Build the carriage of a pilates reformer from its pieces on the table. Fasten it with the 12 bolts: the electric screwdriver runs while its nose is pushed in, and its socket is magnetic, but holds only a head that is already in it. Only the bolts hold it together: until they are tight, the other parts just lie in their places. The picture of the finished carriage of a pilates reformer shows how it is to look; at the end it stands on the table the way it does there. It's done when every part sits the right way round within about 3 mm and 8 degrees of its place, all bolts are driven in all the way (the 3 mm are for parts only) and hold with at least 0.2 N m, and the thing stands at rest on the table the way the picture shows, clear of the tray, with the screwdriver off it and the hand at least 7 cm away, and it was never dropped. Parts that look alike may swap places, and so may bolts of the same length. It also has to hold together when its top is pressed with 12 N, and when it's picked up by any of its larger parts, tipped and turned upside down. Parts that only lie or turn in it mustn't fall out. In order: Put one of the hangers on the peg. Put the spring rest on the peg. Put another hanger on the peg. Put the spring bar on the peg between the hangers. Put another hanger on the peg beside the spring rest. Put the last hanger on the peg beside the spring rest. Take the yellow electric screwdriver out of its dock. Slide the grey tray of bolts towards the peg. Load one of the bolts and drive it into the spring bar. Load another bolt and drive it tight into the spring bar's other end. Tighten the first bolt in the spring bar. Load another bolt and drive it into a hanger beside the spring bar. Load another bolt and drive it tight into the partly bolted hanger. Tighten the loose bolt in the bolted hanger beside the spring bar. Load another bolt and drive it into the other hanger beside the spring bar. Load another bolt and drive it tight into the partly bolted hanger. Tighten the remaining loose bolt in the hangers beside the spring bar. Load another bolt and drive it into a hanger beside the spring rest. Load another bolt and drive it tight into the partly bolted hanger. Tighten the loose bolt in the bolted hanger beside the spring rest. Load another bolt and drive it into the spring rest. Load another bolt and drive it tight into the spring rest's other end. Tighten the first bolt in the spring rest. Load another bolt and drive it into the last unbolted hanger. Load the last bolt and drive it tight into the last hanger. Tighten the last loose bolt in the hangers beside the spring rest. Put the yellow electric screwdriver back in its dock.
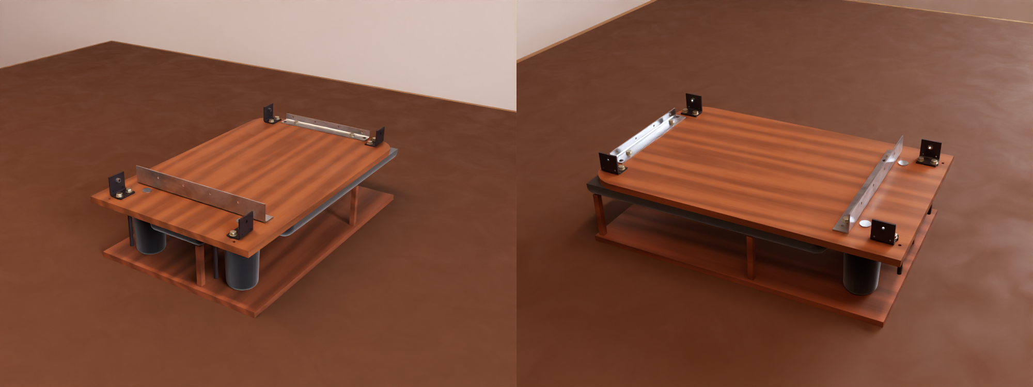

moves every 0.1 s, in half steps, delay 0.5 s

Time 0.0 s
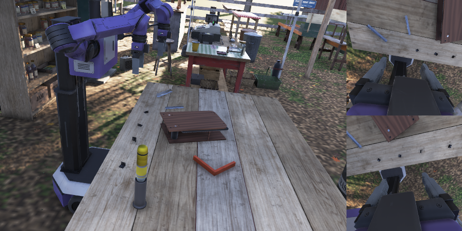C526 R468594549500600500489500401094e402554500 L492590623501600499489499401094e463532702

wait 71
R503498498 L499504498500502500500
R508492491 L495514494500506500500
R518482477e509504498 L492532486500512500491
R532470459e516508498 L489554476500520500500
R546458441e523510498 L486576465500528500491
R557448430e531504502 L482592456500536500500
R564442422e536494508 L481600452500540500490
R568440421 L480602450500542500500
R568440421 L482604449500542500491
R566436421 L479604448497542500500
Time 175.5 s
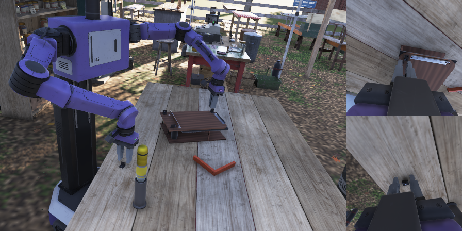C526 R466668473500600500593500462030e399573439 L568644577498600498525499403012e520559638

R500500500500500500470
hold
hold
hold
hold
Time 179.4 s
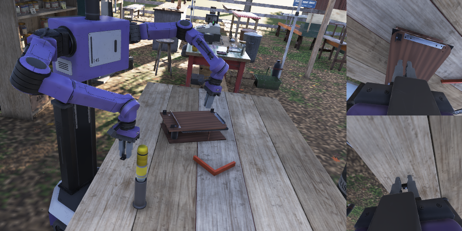C526 R467661473499600493595498469019e401570439 L557640563488599498534502406012e522555630

R518480507471468504500 L429476408498484521500
R518478507469468506500e546490521 L429476408500484520500
R516478508471468504500 L429478408499484518497
R516478508469468506500 L428476407499486518500
R518476507470468503500 L426474405499484518500
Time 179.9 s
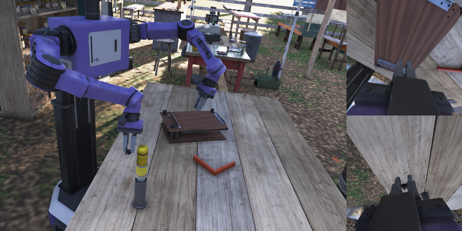C526 R470657474501595470600497494019e411568442 L542635543473596496544508411012e523553617

R519478508470468503500 L428476407500484520500e489508436
R519476508470468503500e536492525 L429478408498484521500
R520476510469468506500 L432476409498484521500
R518478511469468506500 L433478408498484521500
R520474510470468503500 L436476411499484518500
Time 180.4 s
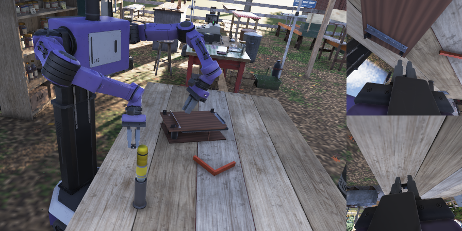C526 R474652476508586450598502519019e421565447 L526630522460591492553516416013e522554603

R520474510470468503500 L439478418499486516500
R520476510470468503500e526492525 L447482432498488514500e479514456
R520476513469468506500 L461486452498490511500
R518478514469468506500 L477492470
R520474513468468504500e522492523 L491494484
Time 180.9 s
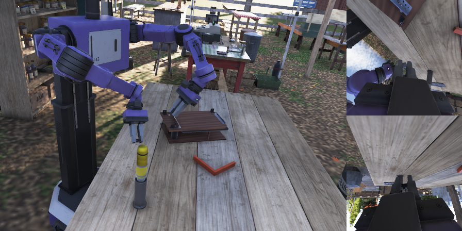C526 R478647478519573435590513541019e430562453 L510624502447584486559525423013e519556588

R520478513470468503500
R521478514470468503500
R521476514471468504500
R521476514471468504500
R519478516471470504500e514492515
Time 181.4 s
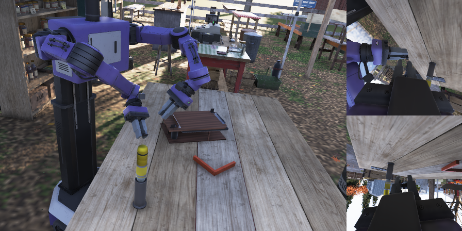C526 R483641480535558426577527557019e436560459 L500621488440578481563531428013e514558578

R518480514472472503500 Le503502500
R515482514477476502500
hold
hold
hold
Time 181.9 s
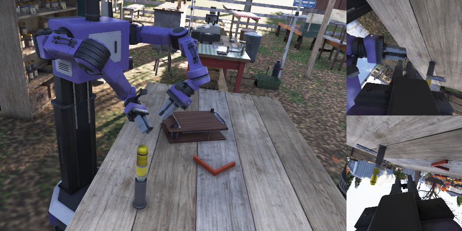C526 R487636483552541425561544567019e440558464 L499620487440578481563531429013e514558578

hold
hold
hold
hold
hold
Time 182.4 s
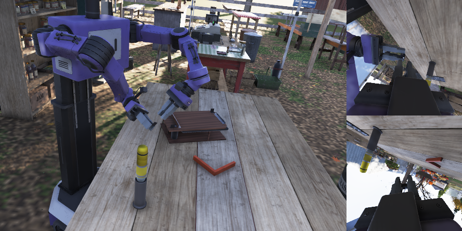C526 R490633485563532429549555568019e442556466 L499621487440578481563531429013e515558578

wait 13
L497500500
L492506499
L485514496
L478524494
L476530491
L477530492
L478526494
L482520496
L485516496
L490510497
